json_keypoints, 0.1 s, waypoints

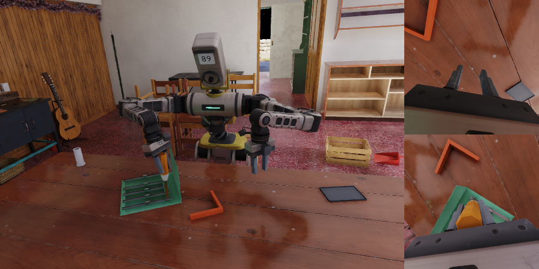R 523 -109 923, 8 25 -96, 96 -28 0, 33. L 448 257 910, 0 1 -100, -69 72 1, 40. Base. Camera 1347 304 1417, -89 -27 -37, -26 96 -6
{"right": {"points": [513.7, -139.6, 1038.8, 497.7, -102.1, 922.9, 548.2, -116.6, 923.1]}, "left": {"points": [448.3, 256.2, 1029.6, 427.0, 278.7, 909.8, 468.6, 235.3, 909.4]}, "base": [0.0, 0.0, 0.000]}

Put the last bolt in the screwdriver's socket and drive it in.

{"right": {"points": [514.5, -140.5, 1037.9, 502.6, -104.7, 922.0, 543.6, -116.2, 922.1]}, "left": {"points": [448.6, 256.6, 1030.3, 427.5, 278.0, 910.3, 469.0, 234.6, 910.3]}, "base": [-0.4, 0.0, 0.000]}
